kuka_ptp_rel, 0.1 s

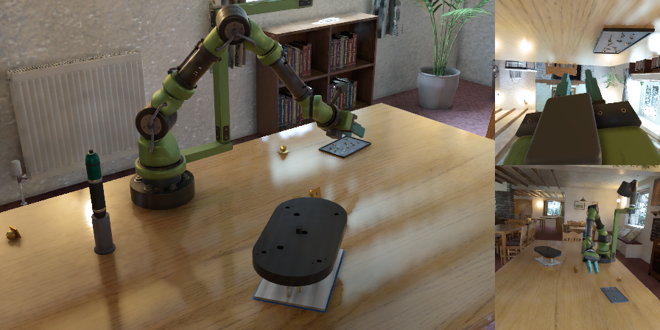R joints -44 36 22 110 113 27 8, 171 534 104, -9 84 -54, -95 -23 -20, 30. Camera 1268 -612 718, -74 52 -42, 58 81 -2

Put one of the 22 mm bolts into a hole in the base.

PTP_REL {A1 -1.61, A2 2.39, A3 0.49, A4 -1.43, A5 0.63, A6 -0.39, A7 0.58}
